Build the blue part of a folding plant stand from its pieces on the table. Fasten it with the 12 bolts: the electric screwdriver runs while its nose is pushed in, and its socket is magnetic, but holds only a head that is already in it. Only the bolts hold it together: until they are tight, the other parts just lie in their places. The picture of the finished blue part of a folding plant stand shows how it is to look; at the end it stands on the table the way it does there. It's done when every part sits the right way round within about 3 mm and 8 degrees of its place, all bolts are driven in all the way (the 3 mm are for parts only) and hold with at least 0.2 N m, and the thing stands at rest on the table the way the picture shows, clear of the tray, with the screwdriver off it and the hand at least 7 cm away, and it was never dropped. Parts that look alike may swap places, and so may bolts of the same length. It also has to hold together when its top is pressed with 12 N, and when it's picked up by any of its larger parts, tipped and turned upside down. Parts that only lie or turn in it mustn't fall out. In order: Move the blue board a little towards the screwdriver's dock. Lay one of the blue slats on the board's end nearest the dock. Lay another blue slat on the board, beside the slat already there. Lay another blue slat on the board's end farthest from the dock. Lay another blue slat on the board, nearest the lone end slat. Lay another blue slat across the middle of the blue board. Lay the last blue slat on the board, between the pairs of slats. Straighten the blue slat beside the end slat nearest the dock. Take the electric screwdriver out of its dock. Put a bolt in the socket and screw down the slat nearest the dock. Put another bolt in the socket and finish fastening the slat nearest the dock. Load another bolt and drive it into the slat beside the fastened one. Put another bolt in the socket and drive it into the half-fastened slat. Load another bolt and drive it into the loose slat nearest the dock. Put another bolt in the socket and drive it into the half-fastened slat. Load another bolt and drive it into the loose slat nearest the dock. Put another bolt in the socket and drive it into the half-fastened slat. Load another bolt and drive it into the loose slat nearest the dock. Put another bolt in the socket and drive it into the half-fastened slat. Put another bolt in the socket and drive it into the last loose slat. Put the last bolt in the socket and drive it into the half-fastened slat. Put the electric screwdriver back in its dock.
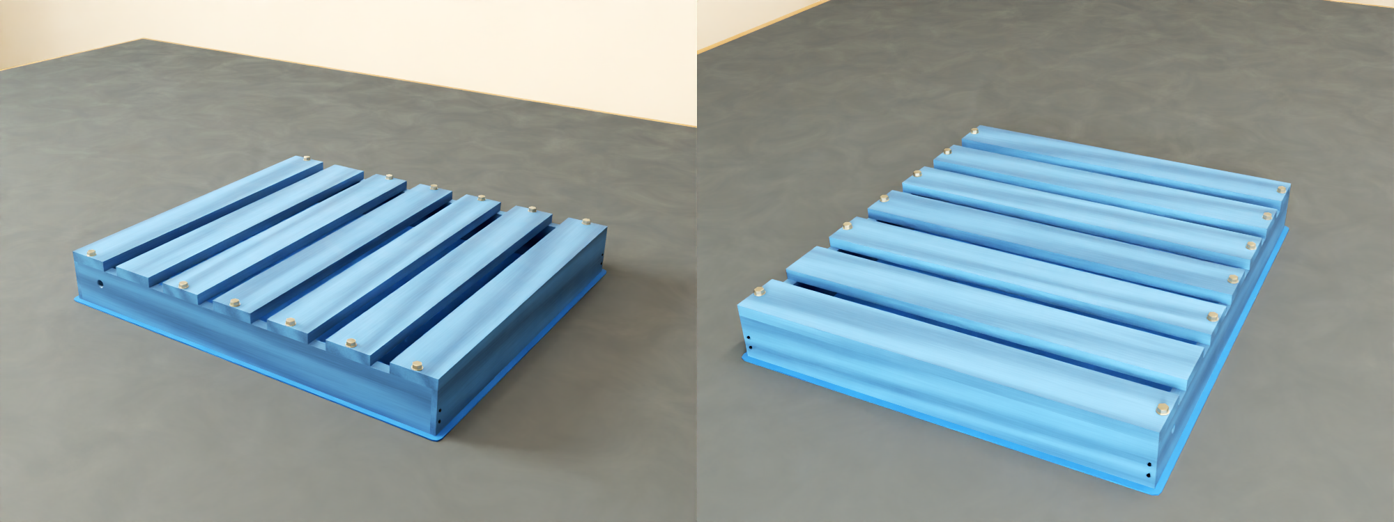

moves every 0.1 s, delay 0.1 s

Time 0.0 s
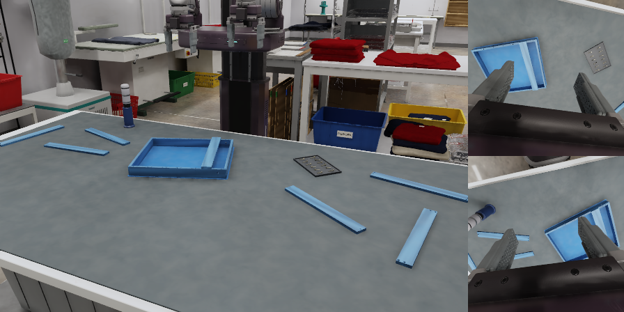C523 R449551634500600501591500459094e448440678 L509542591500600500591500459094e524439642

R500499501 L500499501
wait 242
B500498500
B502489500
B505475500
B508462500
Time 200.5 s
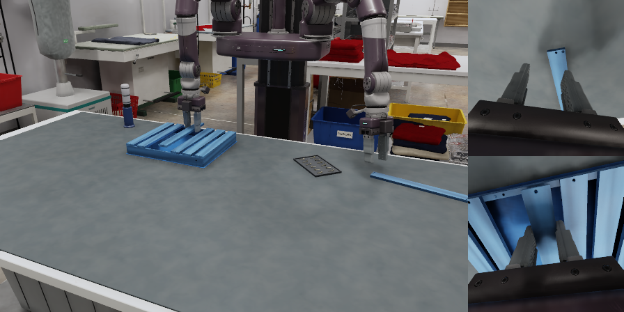C523 R459622608500600500591500459032e461495613 L610619523504599484583505556049e599503565

L521507493509481504500
L516509495507485503500
L510510497505490502500
L506509498503494501500
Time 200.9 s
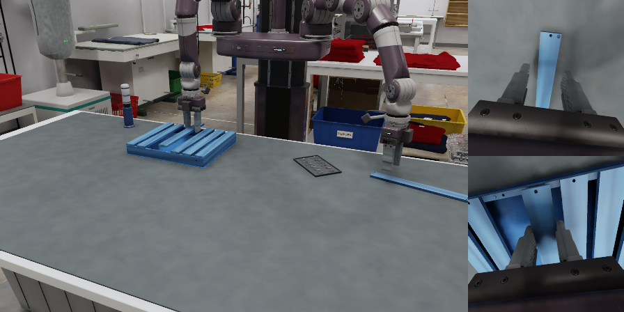C523 R459622607500600500591500459032e461495613 L619623520501600499564501577049e603515565

L503506500
L500504501
hold
hold
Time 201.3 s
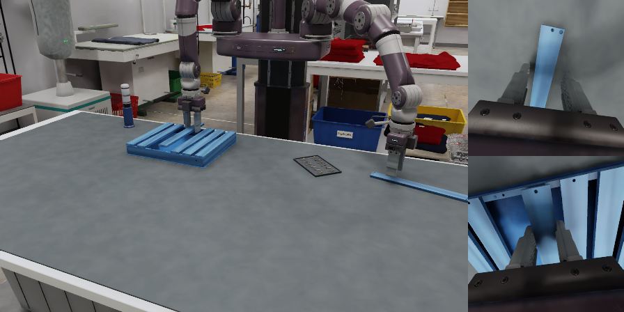C523 R459622608500600500591500459032e461495613 L620627519500600501562499579049e604519565

L500499501
hold
hold
hold
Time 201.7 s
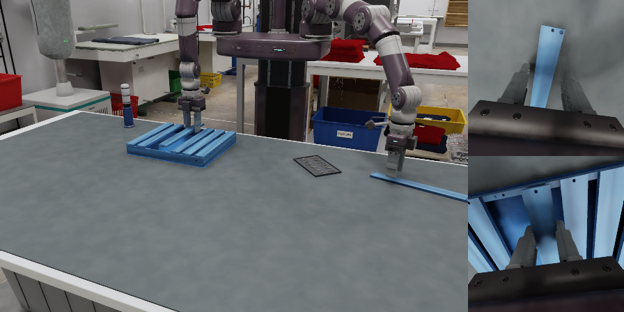C523 R459622608500600500591500459032e461495613 L620627519500600500562500579049e604519565

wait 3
L499501501
L499503501
L500506501
L500509500
L500509500
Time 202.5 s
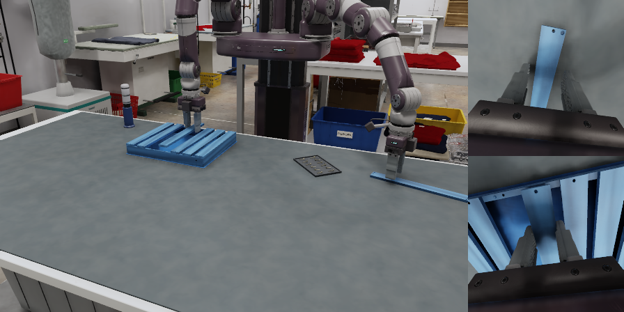C523 R459622608500600500591500459032e461495613 L620629519500600501562499579049e604523565

L500508500499499500500
L500504500
L499501501
hold
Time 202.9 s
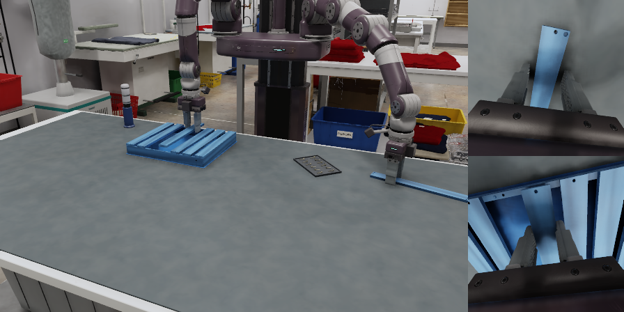C523 R459622608500600500591500459032e461495613 L620633518500600500561500579049e604526565

hold
L500499501500500500472
hold
hold
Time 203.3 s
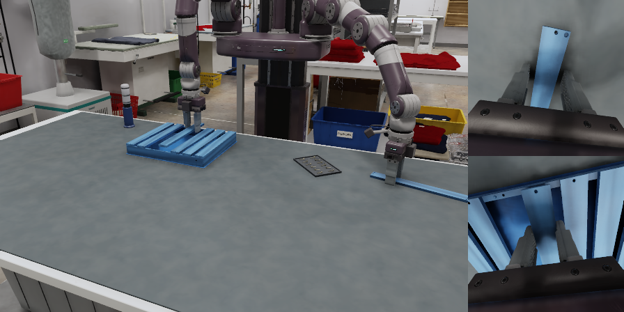C523 R459622608500600500591500459032e461495613 L620633518500600500561500579032e604526565

hold
hold
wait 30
R500500501
R500501501
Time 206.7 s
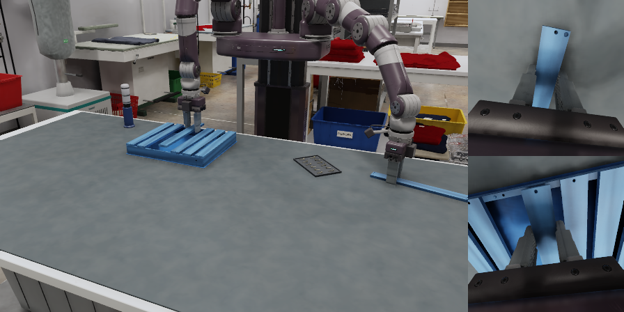C523 R459622608500600500591500459032e461495613 L620633518500600500561500579031e604526565

R500503501
R500505502
R500506502
R499504501499500501500
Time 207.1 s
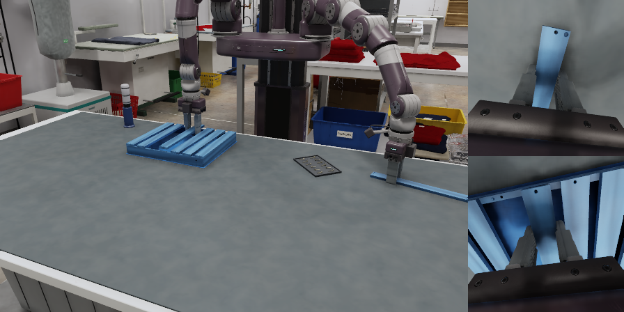C523 R460624608500600500591500459032e461497612 L620633518500600500561500579031e604526565

R499503501
R500502501
R500502501
R500502501
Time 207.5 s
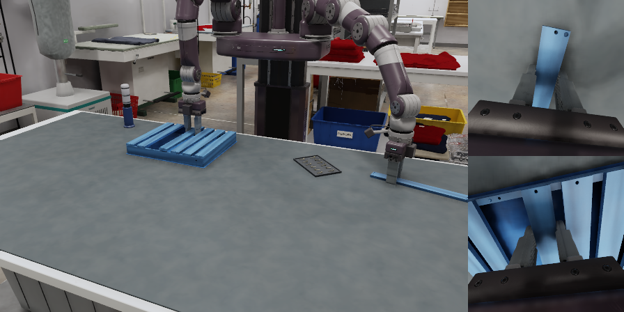C523 R460626608499600500591501459032e461499612 L620633518500600500561500579031e604526565

R499502502
R500501501499499500500
hold
R500500501500500500500
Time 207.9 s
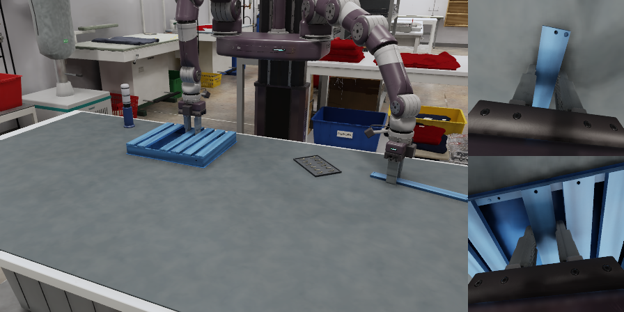C523 R459626608499600500591501459032e461499612 L620633519500600500561500579031e604527565

R500500502500501500500
hold
R500500501500500499500
hold
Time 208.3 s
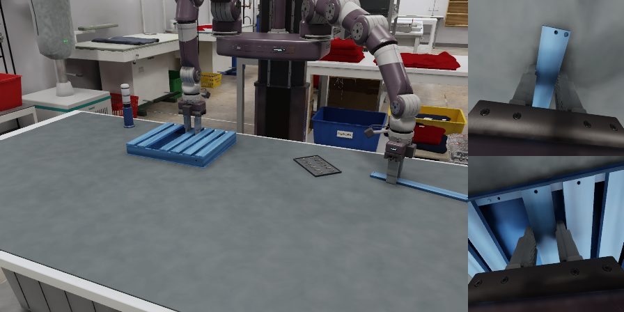C523 R459626608499600499591500459032e461499612 L620633519500600500561500579031e604526565

hold
hold
hold
hold
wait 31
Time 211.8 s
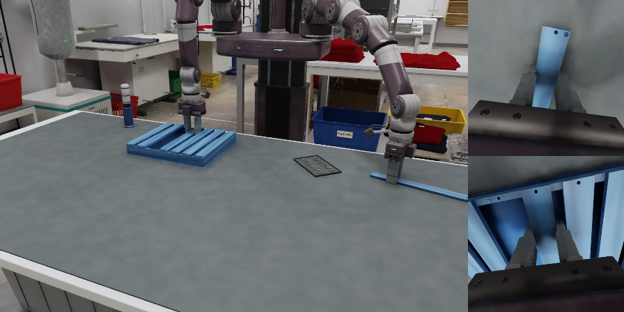C523 R459626608500600500591500459032e461499612 L620633519500600500561500579031e604526565

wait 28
R500500501500500500514
R500500501500500500504
hold
R501499501 L500498501
